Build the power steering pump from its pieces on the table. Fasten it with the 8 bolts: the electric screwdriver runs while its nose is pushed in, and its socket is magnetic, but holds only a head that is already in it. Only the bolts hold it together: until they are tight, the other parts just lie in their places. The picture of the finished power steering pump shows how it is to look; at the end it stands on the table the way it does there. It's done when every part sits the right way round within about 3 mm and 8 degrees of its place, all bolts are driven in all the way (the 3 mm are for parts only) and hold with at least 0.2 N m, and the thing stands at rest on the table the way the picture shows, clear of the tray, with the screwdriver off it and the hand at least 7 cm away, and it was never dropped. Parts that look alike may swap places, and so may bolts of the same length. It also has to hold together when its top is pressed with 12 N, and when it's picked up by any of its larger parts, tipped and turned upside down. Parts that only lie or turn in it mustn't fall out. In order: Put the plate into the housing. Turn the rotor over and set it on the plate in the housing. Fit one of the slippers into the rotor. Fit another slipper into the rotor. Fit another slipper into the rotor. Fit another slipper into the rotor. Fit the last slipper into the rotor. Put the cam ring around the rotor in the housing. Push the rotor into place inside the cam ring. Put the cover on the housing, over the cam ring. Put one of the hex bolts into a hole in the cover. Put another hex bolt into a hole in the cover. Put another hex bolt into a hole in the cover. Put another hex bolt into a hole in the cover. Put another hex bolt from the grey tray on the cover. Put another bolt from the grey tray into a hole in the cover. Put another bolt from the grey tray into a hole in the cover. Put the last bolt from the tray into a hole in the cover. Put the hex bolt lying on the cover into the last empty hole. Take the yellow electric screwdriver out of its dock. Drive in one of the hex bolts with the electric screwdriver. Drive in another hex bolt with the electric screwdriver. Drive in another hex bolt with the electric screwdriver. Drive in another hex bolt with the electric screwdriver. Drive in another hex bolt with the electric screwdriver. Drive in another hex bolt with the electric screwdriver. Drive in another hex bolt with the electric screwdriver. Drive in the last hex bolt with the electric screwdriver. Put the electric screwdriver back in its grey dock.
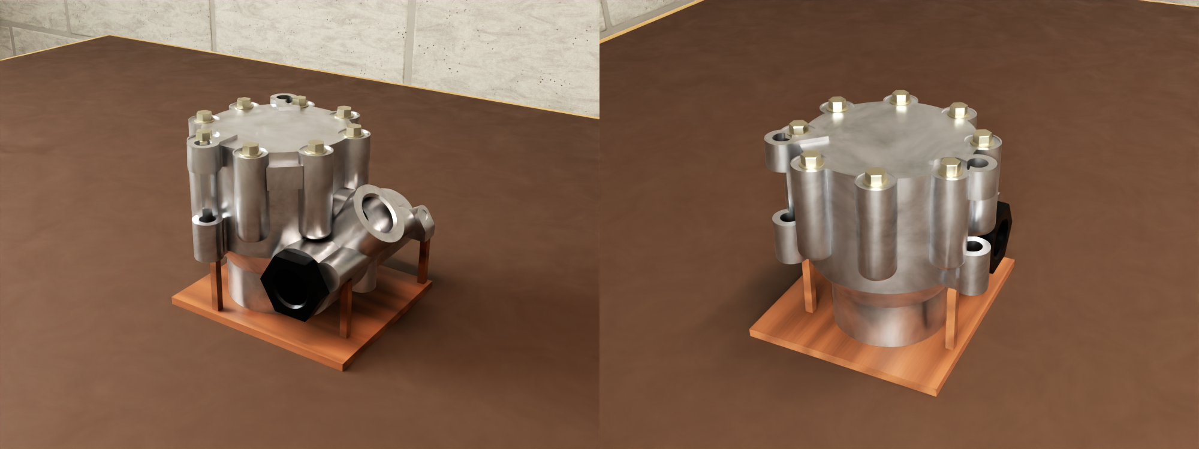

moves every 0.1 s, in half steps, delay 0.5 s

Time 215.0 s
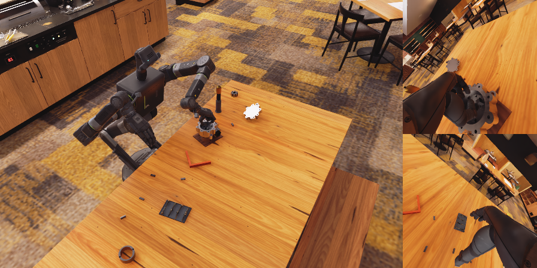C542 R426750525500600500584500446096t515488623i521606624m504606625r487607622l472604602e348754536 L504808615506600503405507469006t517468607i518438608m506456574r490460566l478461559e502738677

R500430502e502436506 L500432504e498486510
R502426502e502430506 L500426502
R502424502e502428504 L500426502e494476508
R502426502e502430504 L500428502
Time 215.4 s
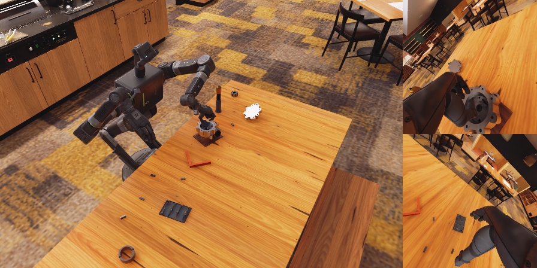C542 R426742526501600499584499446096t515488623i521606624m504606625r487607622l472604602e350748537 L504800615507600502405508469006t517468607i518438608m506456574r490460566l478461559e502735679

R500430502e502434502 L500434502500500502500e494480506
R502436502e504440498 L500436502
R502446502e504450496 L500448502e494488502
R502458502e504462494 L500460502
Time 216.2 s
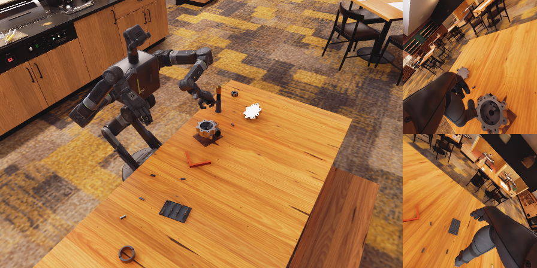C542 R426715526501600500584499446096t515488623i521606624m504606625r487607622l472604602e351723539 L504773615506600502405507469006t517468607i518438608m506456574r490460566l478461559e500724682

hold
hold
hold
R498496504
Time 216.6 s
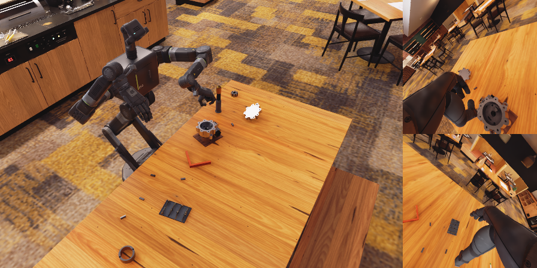C542 R427712525500600500584500446096t515488623i521606624m504606625r487607622l472604602e353720539 L504771615506600503405507469006t517468607i518438608m506456574r490460566l478461559e500723682

hold
Lt500502503i499497505
Lt500513513i497485515
Lt500528517i497468516
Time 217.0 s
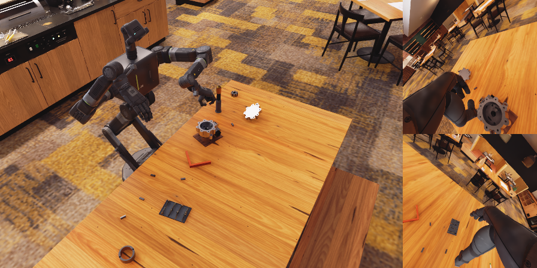C542 R427712526500600500584500446096t515488623i521606624m504606625r487607622l472604602e353720539 L504770615506600503405507469006t517468607i518438608m506456574r490460566l478461559e500723682

Lt498538512i499464508
Lt499528504i501477501
Lt499515499i501489498
Lt499506498
hold
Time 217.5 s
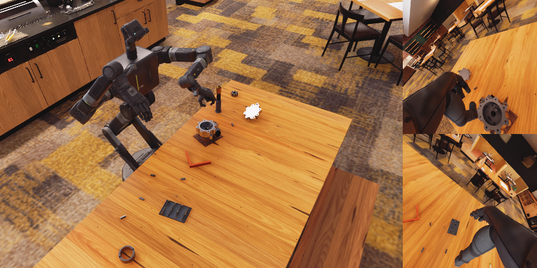C542 R427712526500600500584500446096t515488623i521606624m504606625r487607622l472604602e353720539 L504770615506600503405507469029t517482620i515419624m506456574r490460566l478461559e500723682

hold
hold
hold
hold
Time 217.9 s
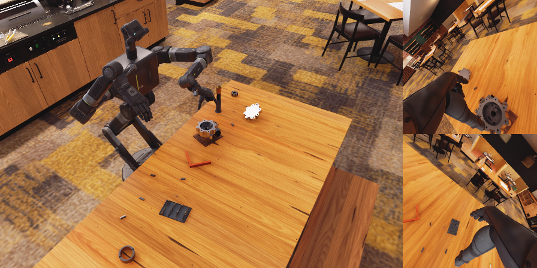C542 R427712526500600500584500446096t515488623i521606624m504606625r487607622l472604602e353720539 L504770615506600503405507469070t516511623i515397624m506456574r490460566l478461559e500723682

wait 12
L504500508
L517508521498494504500e505486520
Re498502500 L536520540496488506500e508472538
L553528557492480508500e509462554
L561540569492478510500t500490502i500503501e511472563
L563538573491476512500t500484502i500509501
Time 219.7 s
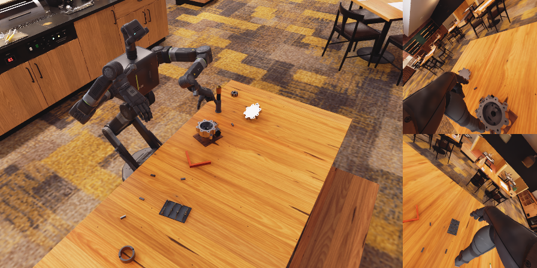C542 R427712526500600500584500446096t515488623i521606624m504606625r487607622l472604602e353720539 L504770615506600503405507469071t515513622i515397624m506456574r490460566l478461559e500723682

L562540579494476510500t500483501i500512500e519512571
Re494498500 L560544585494476508500t500494500
L558540587494476506500t500496500i500504498
L552548588496476506500t500494500i499500500e509528570
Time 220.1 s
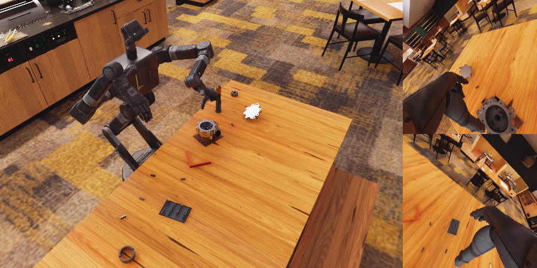C542 R427712526500600500584500446096t515488623i521606624m504606625r487607622l472604602e353720539 L513776624501600499409501458069t515510623i515397625m506456574r490460566l478461559e502717692

Re500500500 L552540588496476506500t500498500i500503500
L550542590498478506500i500503500
L550538590498478504500
L546544592498478504500
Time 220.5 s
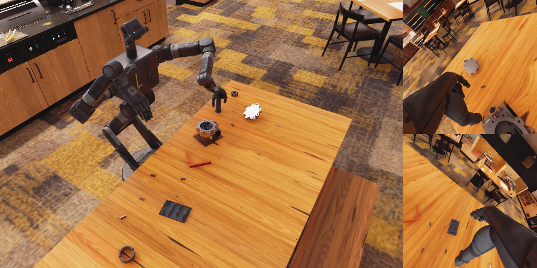C542 R426712526500600500584500446096t515488623i521606624m504606625r487607622l472604602e352720539 L525785640495600494417493444048t515496624i515410625m506456574r490460566l478461559e505722707

L546538592498478502500
L542536596500478502500
L535534600502478500500
L531530604502478500500
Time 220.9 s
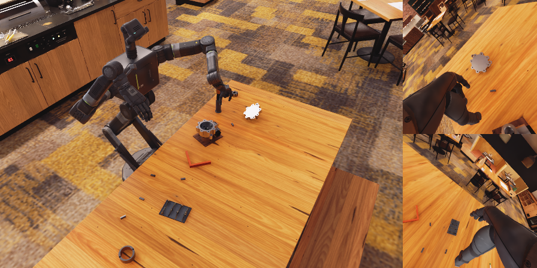C542 R427712526500600500584500446096t515488623i521606624m504606625r487607622l472604602e352720539 L535793657493599491427489432044t515494624i515413625m506456574r490460566l478461559e506725720

L527528603502480500500
L527530603504480498500e484510553
Re500502500 L527532601504480498500
L527532601504478498500
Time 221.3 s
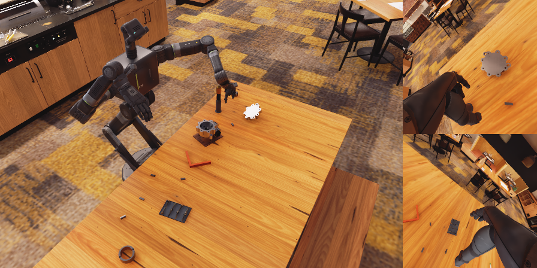C542 R427712526500600500584500446096t515488623i521606624m504606625r487607622l472604602e353720539 L543801675493599490439487422044t515494624i515413625m506456574r490460566l478461559e504730732

L525528601504480498500
L521532605506480498500
L521526607506480498500
L519520605506482498500
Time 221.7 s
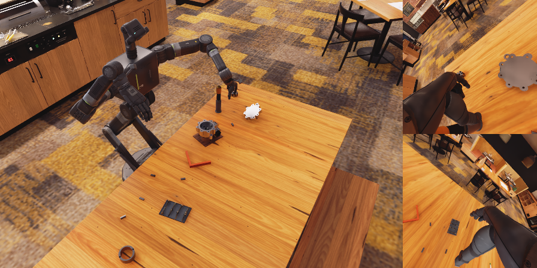C542 R427712526499600500584500446096t515488623i521606624m504606625r487607622l472604602e353721539 L549808695494599491450489414044t515494624i515413625m506456574r490460566l478461559e501733743

L515518607508482496500
L513518605508482496500
L509524599508482496500
L509540572506488496500
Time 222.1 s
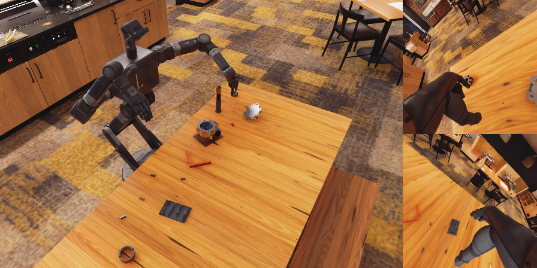C542 R427712526500600500584500446096t515488623i521606624m504606625r487607622l472604602e353720539 L554814715496600493462492408044t515494624i515413625m506456574r490460566l478461559e497735751

L504554544504492498500
L501556516
L498546504e511510482
L498526498
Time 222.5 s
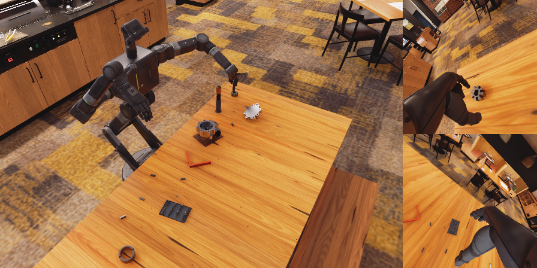C542 R427712526500600500584500446096t515488623i521606624m504606625r487607622l472604602e353720539 L557818736499600498474497404044t515494624i515413625m506456574r490460566l478461559e493737757

hold
L498498500
hold
hold
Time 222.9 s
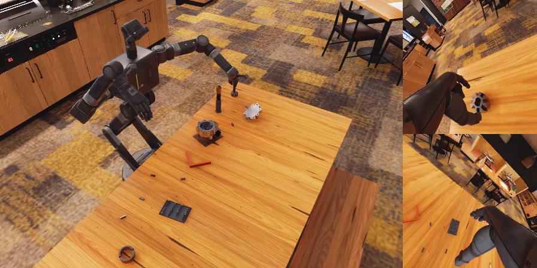C542 R427712526500600500584500446096t515488623i521606624m504606625r487607622l472604602e353720539 L558829742499600499477499403044t515494624i515413625m506456574r490460566l478461559e494741755

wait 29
L500500500
L498510500
L498520500
L498526500
L500524498
L498520500
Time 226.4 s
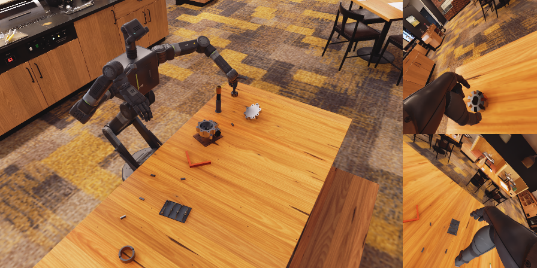C542 R427712526500600500584500446096t515488623i521606624m504606625r487607622l472604602e353720539 L558830742499600499477499403044t515494624i515413625m506456574r490460566l478461559e495741755

L498514500
L498508500
hold
hold
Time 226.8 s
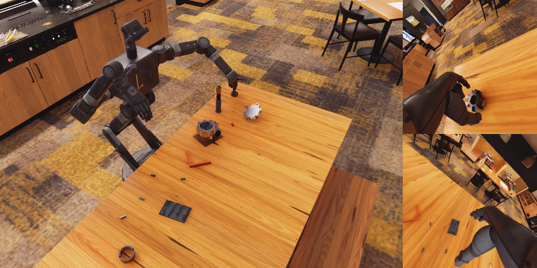C542 R427712526500600500584500446096t515488623i521606624m504606625r487607622l472604602e353720539 L558834742499600499477499403044t515494624i515413625m506456574r490460566l478461559e496743753

Lt500499500i500502500
Lt500495500i500505500
Li500505500
Lt500496500i500505500
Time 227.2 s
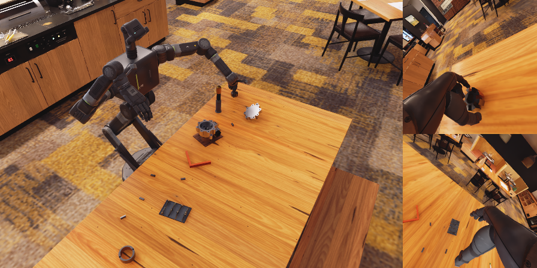C542 R427712526500600500584500446096t515488623i521606624m504606625r487607622l472604602e353720539 L558837742499600499477499403044t515494624i515413625m506456574r490460566l478461559e496744752

Lt500496500i500505500
Li500505500
Lt500496500i499500500
Lt500498500i500503500
Lt500492499i501509499m500500497r500499498l501499499
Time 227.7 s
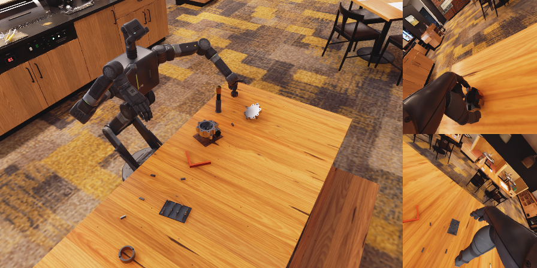C542 R427712526500600500584500446096t515488623i521606624m504606625r487607622l472604602e353720539 L558837742499600499477499403037t515489624i515418625m506456574r490460566l478461559e496744752

Lt501487499i502515498r500500497l501499497
Lt501487499m500500497r500500497
Lt500485498i501516498m500500497r500500497l500500498
Lm500500497r500500497l500500498
Lm500500497r500500497l500500498
Lt501485498m500500497r500500497l500499498
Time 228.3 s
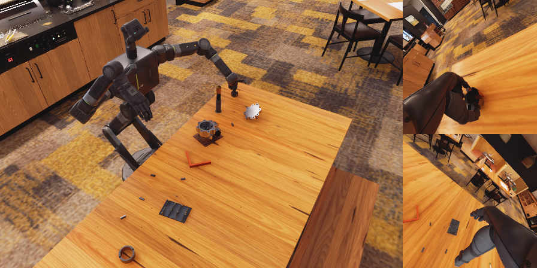C542 R427712526500600500584500446096t515488623i521606624m504606625r487607622l472604602e353720539 L558837742499600499477499403033t515486624i515421625m506456572r490459564l479460558e496744752

Lm500500497r500499497l500499498
Lm500500497l500499498
Lm500500497r500499498l500499498
hold
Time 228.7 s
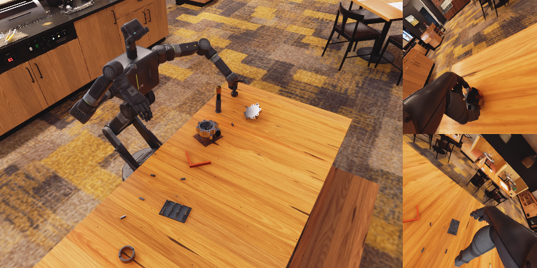C542 R427712526500600500584500446096t515488623i521606624m504606625r487607622l472604602e353720539 L558837742499600499477499403032t515486624i515422625m506456568r490460560l479460555e496744752

Lm500499498r500499499l500499499
hold
Lr499499499
Lr499499499
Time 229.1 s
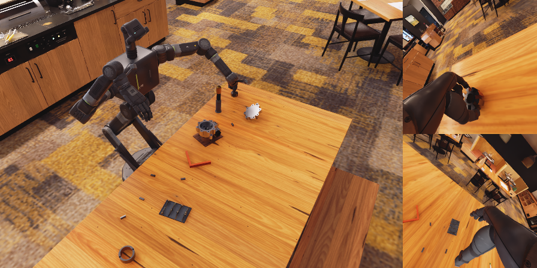C542 R427712526500600500584500446096t515488623i521606624m504606625r487607622l472604602e353720539 L558837742499600499477499403032t515486624i515422625m507456564r490459557l479459552e496744752

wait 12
Lt500486498
hold
Li502516498
hold
hold
Lt500485498
hold
hold
hold
hold
hold
hold
hold
hold
hold
hold
Lt501485498
hold
hold
Rm500498500
Ri498500500m500481499r500489501l500498501
Ri496500500m500456485r500458494l502476507
Ri495500500m502446462r502437467l506446496
Rm502461457r503451448l507440468
Ri498500500m502484471l505464455
Rl501490466
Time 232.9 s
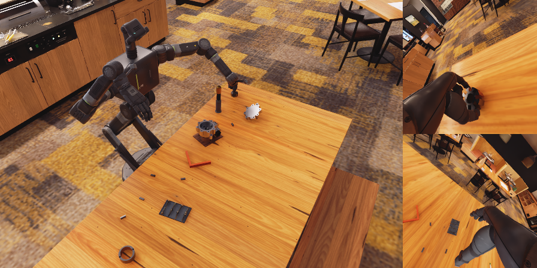C542 R427712526500600500584500446096t515488623i521606624m504604625r487606622l472604602e353720539 L558837742499600499477499403033t515486624i515422625m506455563r490457556l478458551e496744752

Rm500499494l500501485
Rm500500495r500501495
Rl500501497
hold
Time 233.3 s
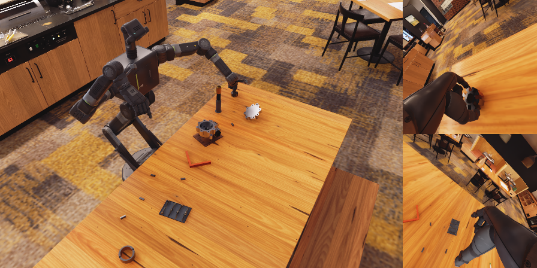C542 R427712526500600500584500446072t515488623i516604624m506545584r490540579l478540585e353720539 L558837742499600499477499403033t515486624i515422625m506455563r490457556l478458551e496744752

hold
hold
hold
hold
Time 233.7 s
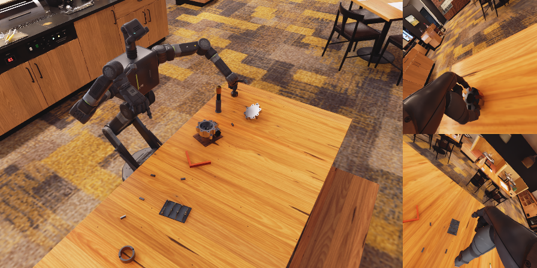C542 R427712526500600500584500446072t515488623i515606624m506543575r490540568l479539561e353720539 L558837742499600499477499403033t515486624i515422625m506455563r490457556l478458551e496744752

R500500502502500498500
R504502506504498498500
R510504510508496496500
R513508517510494494500
R517510521514494493500
R521512527518492493500
R527512531522490491500
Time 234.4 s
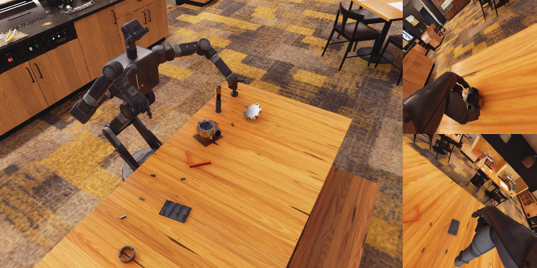C542 R427712527500600501584500446072t515488623i515606624m506544574r490540566l478539559e353720539 L558837742499600499477499403033t515486624i515422625m506455563r490457556l478458551e496744752

R528512537527488489500
R528512543531488489500
R530510551537488488500
R531508556541488488500
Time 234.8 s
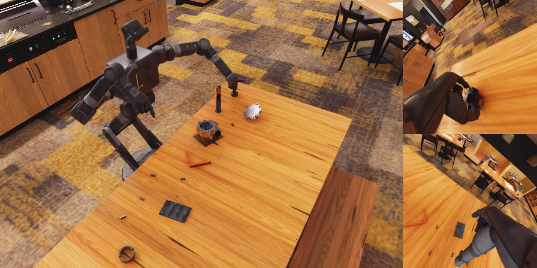C542 R431714531504599510586501450072t515488623i515606624m506544574r490540566l478539559e353722539 L558837742499600499477499403033t515486624i515422625m506455563r490457556l478458551e496744752

R529502559545488488500
R527498561551488488500
R523492563557488487500
R521484563563488489500
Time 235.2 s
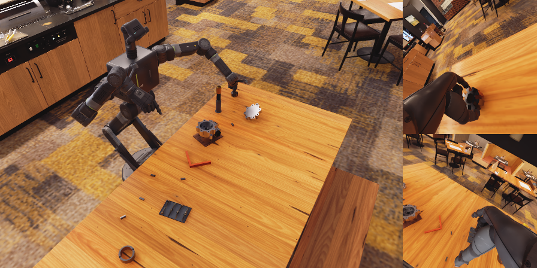C542 R437716540509595530590505457072t515488623i515606624m506544574r490540566l478539559e354724538 L558837742499600499477499403033t515486624i515422625m506455563r490457556l478458551e496744752

R515474561566490491500e508534496
R513466557572490491500 Le502498498
R510458549578492494500e504540498
R504446536582492498500
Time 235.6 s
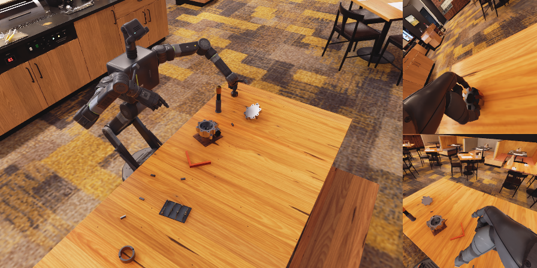C542 R443716554513579560594510467072t515488623i515606624m506544574r490540566l478539559e356729537 L558837742499600499477499403033t515486624i515422625m506455563r490457556l478458551e496744752

R501442522588492502500
R498434504592492502500
R497432484596492506500
R494434464600490509500
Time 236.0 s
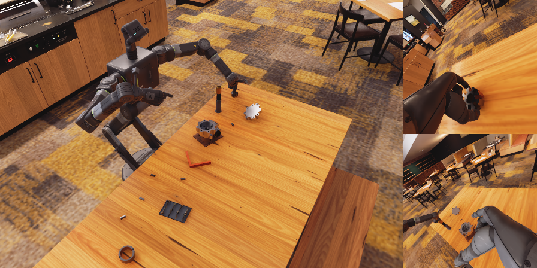C542 R446708566511542590597517480072t515488623i515606624m506544574r490540566l478539559e357735537 L558837742499600499477499403033t515486624i515422626m506455563r490457556l478458551e496744752

R488436447602486511500e498550506
R481440443598480507500
R485436445594482498500
R507440444586496496500e506536504
